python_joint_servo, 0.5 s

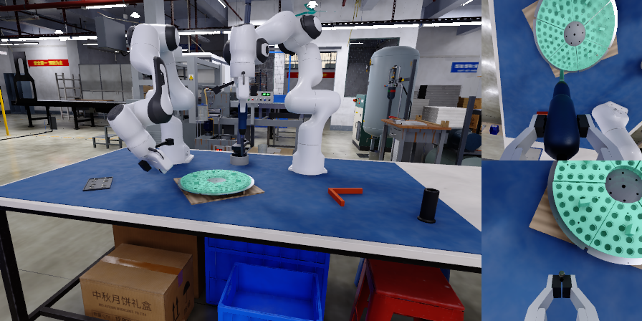R joints 7 22 6 131 26 56 25, 466 -202 78, -48 29 -83, 52 85 0, 2. L joints -14 -29 47 140 23 62 -56, 407 103 318, 0 1 -100, -97 -26 0, 36. Camera 1406 326 380, -95 -21 -24, -22 97 1
right.servo_j([0.121, 0.377, 0.113, 2.290, 0.454, 0.971, 0.432])
right.gripper.move(0.002)
left.servo_j([-0.248, -0.499, 0.828, 2.448, 0.399, 1.084, -0.984])
left.gripper.move(0.036)

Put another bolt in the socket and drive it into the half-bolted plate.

right.servo_j([-0.017, 0.496, 0.108, 2.135, 0.633, 1.262, 0.431])
right.gripper.move(0.000)
left.servo_j([-0.253, -0.482, 0.843, 2.433, 0.394, 1.079, -0.968])
left.gripper.move(0.027)
